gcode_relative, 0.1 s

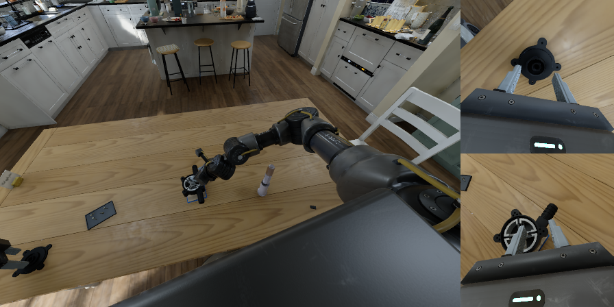R 518 -10 880, 50 44 -74, 66 -75 0, 46. L 436 678 816, 0 0 -100, 80 60 0, 64. Base. Camera 121 -26 1488, 59 -22 -78, -35 -94 0

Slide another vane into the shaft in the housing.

T1 G91 G1 X0.3 Y0.3 Z-2.0
